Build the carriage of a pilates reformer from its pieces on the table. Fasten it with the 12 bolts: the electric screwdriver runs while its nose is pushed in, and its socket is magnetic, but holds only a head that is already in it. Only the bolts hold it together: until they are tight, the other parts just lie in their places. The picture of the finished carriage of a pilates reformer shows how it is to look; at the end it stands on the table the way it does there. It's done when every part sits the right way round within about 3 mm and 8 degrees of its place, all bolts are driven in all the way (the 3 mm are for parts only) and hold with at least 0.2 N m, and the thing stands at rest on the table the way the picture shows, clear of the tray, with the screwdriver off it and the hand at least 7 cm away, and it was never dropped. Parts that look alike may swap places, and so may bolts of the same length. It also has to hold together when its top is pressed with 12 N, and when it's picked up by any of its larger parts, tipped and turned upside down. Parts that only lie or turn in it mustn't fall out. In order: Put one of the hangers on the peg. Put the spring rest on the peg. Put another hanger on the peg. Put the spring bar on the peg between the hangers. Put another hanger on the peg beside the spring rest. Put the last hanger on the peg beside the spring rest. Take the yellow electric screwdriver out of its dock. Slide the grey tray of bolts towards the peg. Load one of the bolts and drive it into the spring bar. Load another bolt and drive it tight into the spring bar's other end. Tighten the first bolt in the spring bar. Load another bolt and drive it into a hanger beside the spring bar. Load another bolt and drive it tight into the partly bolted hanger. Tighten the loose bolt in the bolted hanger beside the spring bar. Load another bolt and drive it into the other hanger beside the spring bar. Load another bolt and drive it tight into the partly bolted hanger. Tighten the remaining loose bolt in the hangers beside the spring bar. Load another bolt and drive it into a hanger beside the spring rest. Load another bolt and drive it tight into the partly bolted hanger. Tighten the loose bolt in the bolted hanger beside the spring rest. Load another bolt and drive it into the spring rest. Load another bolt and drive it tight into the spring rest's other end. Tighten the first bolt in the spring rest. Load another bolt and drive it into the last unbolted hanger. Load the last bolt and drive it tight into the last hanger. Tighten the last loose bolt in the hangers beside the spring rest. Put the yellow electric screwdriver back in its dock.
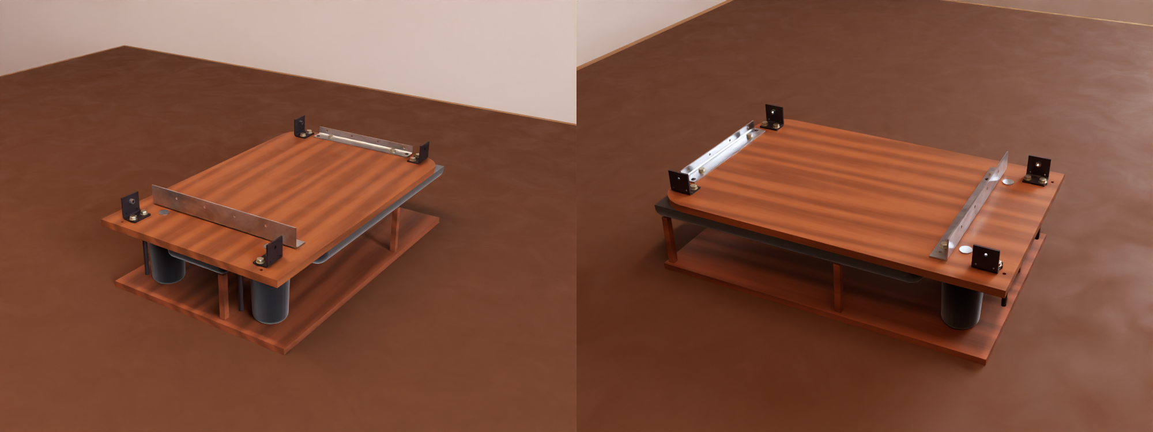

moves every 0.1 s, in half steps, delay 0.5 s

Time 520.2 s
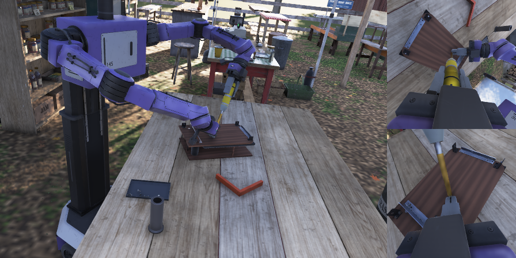C526 R538650542538567564586501448001e446580476 L550609563474585454434449444034e515553654

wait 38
L499498496
L498498494
hold
L498500494
L496502495
L496508495
L496510495
L496510495
L496508495498500501500
hold
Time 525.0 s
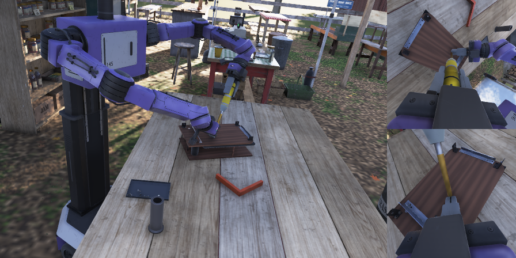C526 R538650542538567564586501448001e446580476 L550608562474585454434450444034e515553653

R500498500 L499500498
R500496500 L500498500
L500498500
hold
hold
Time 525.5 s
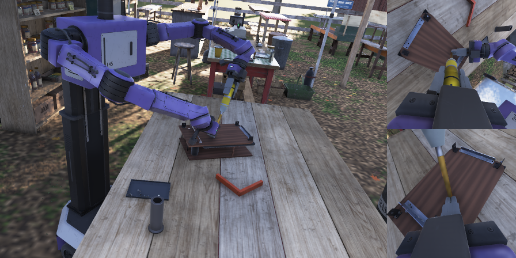C526 R538650542538567564585501448001e446580476 L549609562474585454434449444034e515553653

hold
hold
hold
hold
hold
hold
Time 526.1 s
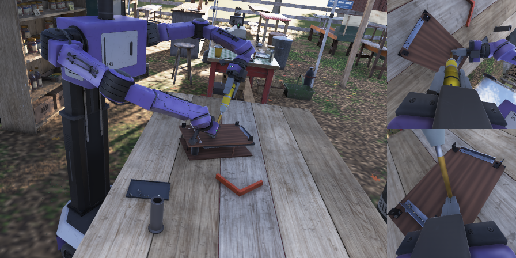C526 R538650542538567564585501448001e446579476 L550609562474585454434449445034e515553654

hold
hold
hold
hold
hold
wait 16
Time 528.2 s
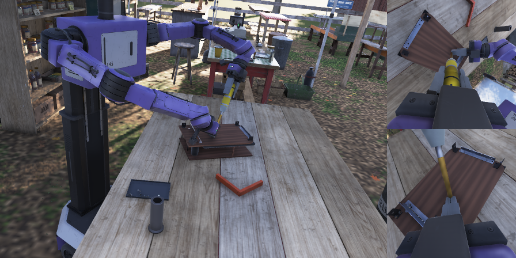C526 R538650542538567564586501448001e446579476 L550609562474585454434449445034e515553654

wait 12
R500500503500500500514
hold
R498500501
R499500498 L500496500
R498498497 L501494502
R496496495 L502488503
R494490492 L506480508
R490480483 L508468514
R485468474 L499460508503502498500
R478456464497498500500 L473456480510506493500
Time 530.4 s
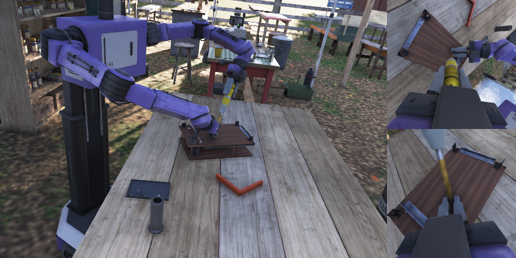C526 R538650542538567564585501448014e446579476 L550610562474585454434449445034e515553654

R467456452491494502503 L446460448516512485500
R453464430484488505500 L428466427521514482500e518466451
R440478410476484508496 L423472420524516482500
R434490395470480510500 L423480420524516482500
R434496392467480510500 L423486418523516480500e520448410
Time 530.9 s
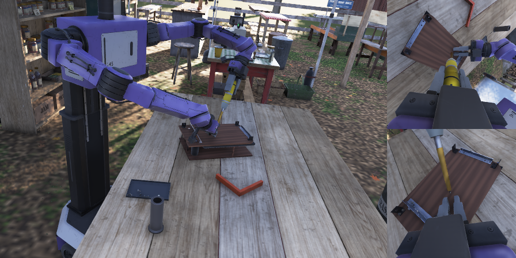C526 R537647540538567564585501448014e445577473 L551605564474585454434450445034e514552654

R434502392467480510500 L420494417524514479500
R434506392467480510500e462462466 L418498414524514479500e511450384
R431512392467478510500 L420500413526514481500
R430518390467478510503 L428506417522514483500
R431524392467478510500 L441516432516512485500
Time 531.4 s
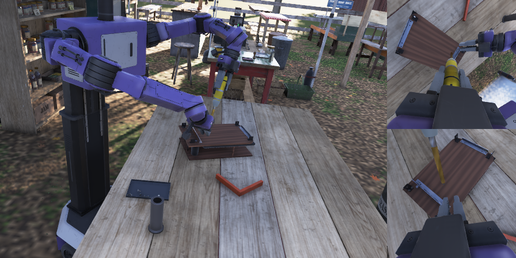C526 R526640524531576557589498455014e438565462 L537599550481594471423468445034e518544643

R434528392467480510495e467482480 L458526454512510489500e494492422
R436532395467480510500 L478534477
R439538396468482511500 L492534493
R438544397468482511500 L500528500500500500500
R437548400470482510500e478502487 L500518500
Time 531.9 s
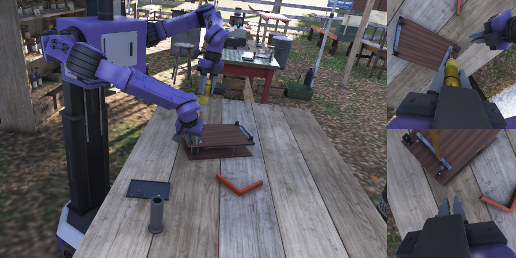C526 R512642500518590540595494471016e429556455 L520599531494600492414491450034e519532618

R438552401469480508500
R445556406472482509500
R458558424478486507500 L498502501
R472558446484492505500
R485550474e503526500
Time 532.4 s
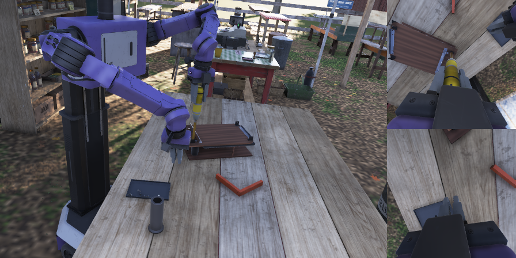C526 R498649477507598520599496486011e423553451 L514606525499600497411498454034e519533607

R494536489496498501500
hold
hold
hold
R498500501
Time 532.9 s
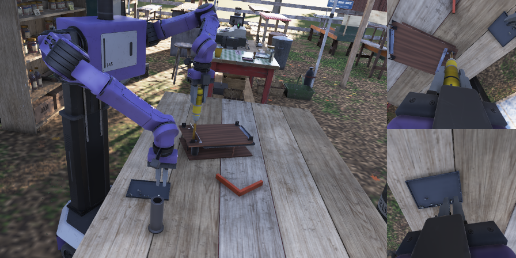C526 R487662458500600502600500498011e420555449 L514607525500600498411499454034e519533607

hold
hold
hold
hold
hold
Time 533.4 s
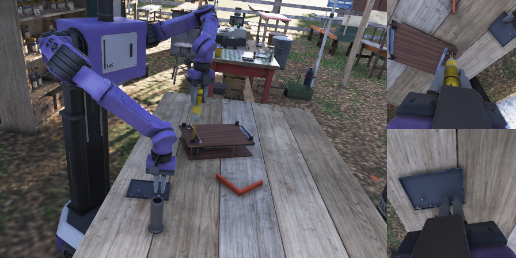C526 R486666457500600500600500499011e421558449 L514607525500600498411499454034e519533607

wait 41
R500506500 L500500500
R502512499500502500500 L503498500
R502518499500504500500
R500518497 L503498500
R500512497
R499506498 L502500499
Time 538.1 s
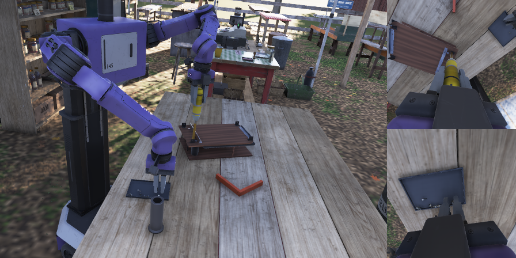C526 R486666457500600500600500499011e421558449 L514607525500600498411499454034e519534607

hold
L500504497
R500500500500502500500
L500508497
hold
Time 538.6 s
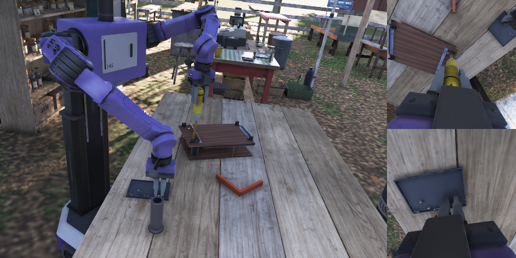C526 R486669457500600500600500497011e422560450 L515607525499600498411498454034e519534607

hold
hold
hold
hold
L500500500
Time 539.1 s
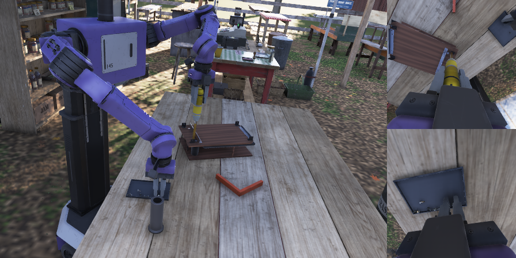C526 R486669457500600500600500497011e422560450 L515607525499600498411498454034e519534607

hold
hold
hold
hold
hold
